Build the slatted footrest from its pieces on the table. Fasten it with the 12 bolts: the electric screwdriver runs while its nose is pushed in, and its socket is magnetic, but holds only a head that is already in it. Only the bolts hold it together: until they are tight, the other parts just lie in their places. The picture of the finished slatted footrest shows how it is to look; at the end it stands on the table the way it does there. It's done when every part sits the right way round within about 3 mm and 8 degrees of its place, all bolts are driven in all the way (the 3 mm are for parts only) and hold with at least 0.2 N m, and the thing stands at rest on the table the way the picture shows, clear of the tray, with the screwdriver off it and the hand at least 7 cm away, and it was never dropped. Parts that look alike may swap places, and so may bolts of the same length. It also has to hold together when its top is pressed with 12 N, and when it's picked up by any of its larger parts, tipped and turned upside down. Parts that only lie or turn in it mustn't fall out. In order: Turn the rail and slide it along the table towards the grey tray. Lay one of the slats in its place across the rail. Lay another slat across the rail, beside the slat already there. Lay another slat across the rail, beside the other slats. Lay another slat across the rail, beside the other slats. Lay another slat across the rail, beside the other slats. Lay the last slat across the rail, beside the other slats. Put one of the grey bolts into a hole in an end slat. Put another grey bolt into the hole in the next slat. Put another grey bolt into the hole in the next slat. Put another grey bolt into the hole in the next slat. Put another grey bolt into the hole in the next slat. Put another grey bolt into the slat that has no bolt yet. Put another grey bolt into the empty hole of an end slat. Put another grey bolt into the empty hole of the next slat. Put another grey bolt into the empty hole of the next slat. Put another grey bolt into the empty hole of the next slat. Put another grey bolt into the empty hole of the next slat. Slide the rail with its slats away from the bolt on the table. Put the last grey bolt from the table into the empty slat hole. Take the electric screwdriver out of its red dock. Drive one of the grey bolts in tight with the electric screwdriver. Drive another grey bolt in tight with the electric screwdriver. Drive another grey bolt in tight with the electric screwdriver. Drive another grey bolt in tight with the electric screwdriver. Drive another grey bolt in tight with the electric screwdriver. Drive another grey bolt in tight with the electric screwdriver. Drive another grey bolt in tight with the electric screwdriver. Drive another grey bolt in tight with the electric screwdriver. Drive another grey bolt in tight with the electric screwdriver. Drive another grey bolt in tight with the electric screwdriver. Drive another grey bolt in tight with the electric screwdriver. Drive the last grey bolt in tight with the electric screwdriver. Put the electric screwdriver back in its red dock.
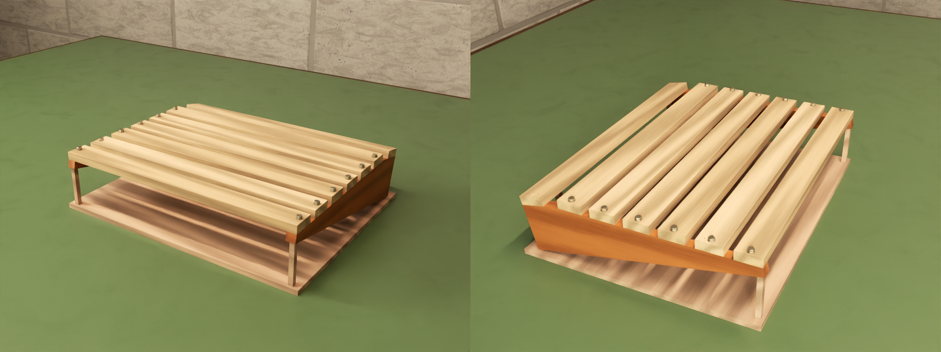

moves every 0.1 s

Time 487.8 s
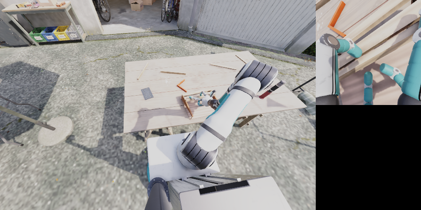C558 R602708393482565574515576437046t500469632i612464630m519525632r482525632l388464630e591572321 E492558

R502499491494500499500
R502499490493500499500
R501498490493500498500
R501497490493500498500l499500500
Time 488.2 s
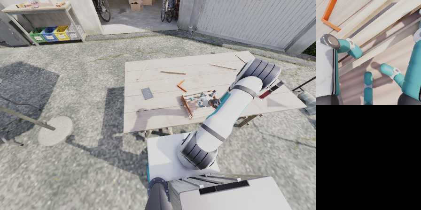C558 R603709390484572568516570430046t500469632i612464629m519525632r482525632l388464629e589568319 E492558

R501496491493500498500l500500501
R502497492493500498500l500500501
R501497492493500498500
R501497492493500498500
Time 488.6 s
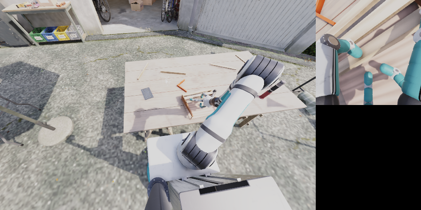C558 R604708386486579560518562423046t500469632i612464629m519525632r482525632l388464630e587565318 E492558

R501496492493500499500l499500499
R501493493493500499500
R501488494491500498500
R501485494490500497500l498499498
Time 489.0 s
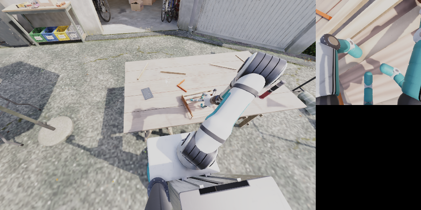C558 R605705383487585551519552417046t500469632i612464629m519525632r482525632l389464631e584560316 E492558

R502485497493500498500
R503486501496500499500
R507485508495500499500l500500499
R511483513493500498500
